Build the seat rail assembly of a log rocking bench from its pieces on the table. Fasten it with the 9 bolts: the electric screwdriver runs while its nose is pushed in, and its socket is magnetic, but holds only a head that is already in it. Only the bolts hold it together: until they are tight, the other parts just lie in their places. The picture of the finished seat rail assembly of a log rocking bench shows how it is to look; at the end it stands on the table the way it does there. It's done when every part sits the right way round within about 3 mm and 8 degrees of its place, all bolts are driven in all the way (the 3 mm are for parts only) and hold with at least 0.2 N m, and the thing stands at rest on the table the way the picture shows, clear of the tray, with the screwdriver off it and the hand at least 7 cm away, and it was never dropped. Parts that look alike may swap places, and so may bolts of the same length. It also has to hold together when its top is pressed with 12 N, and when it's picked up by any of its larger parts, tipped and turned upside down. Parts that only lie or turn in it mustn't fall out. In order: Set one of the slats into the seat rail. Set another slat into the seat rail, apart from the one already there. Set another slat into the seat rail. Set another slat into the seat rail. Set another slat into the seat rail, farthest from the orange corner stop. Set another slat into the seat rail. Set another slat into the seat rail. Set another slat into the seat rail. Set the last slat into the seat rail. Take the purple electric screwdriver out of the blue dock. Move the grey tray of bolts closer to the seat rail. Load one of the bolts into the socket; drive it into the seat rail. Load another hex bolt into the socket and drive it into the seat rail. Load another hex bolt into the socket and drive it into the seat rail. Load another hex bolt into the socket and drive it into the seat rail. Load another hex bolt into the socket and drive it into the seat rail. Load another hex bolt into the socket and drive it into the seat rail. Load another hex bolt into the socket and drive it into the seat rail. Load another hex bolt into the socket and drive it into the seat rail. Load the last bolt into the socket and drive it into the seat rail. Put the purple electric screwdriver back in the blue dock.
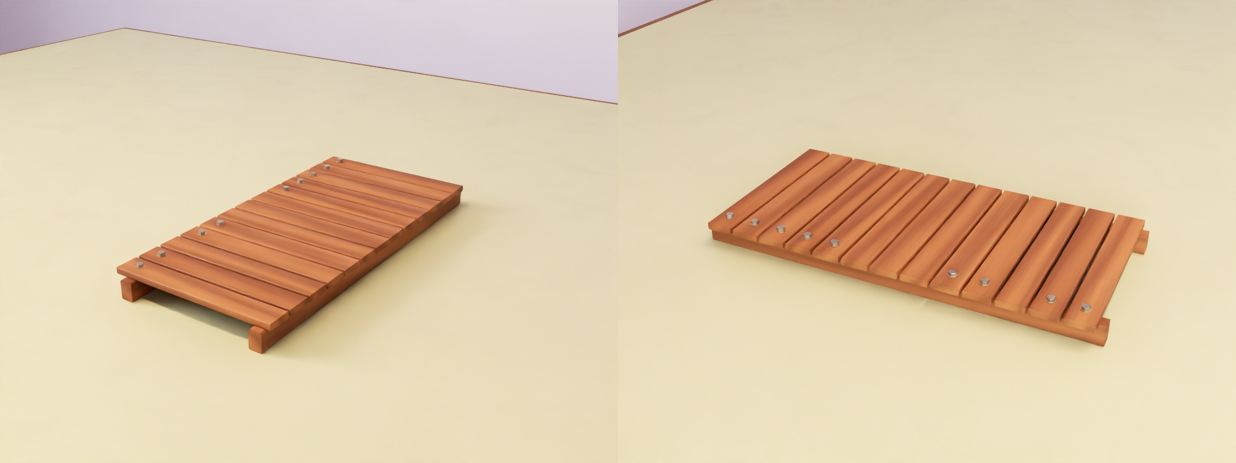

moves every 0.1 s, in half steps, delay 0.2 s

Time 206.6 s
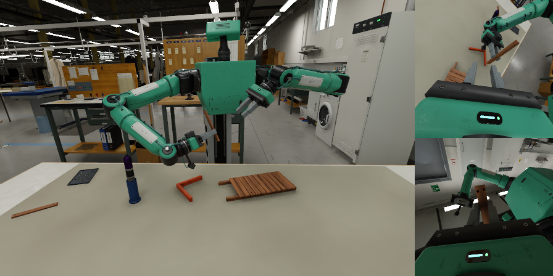C520 R510563456585463538467518593020e394542483 L532543450423562484465479591032e655525502

R567458483547504492500 L480484506490506505500
R554464496529502495500 L477502502
R536476503512502496500 L484508499
R516488505504500498500
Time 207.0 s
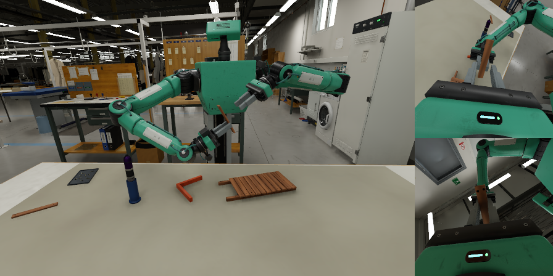C520 R524555452583448520469487594020e401547478 L528539450420557483470485594032e654525501

R504496505500500500500
hold
hold
hold
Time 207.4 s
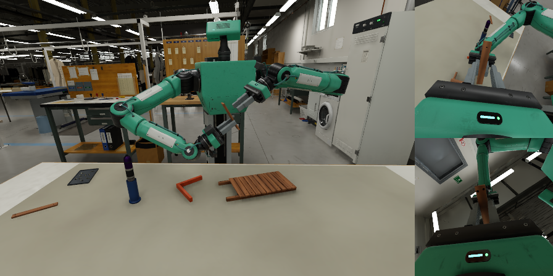C520 R526553452583447519469485594020e402548477 L527540450420557483470485594032e653525500

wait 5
L492504502
L483510501498498499500
L477514500
L475514499
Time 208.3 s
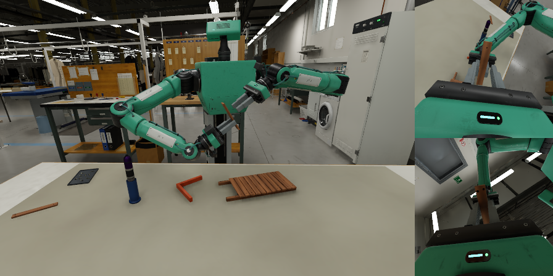C520 R526553452583447519469485594020e402548477 L526541450420557483470485594032e653525500

L480514497501500498500
L484510499
L490506501
L494502501
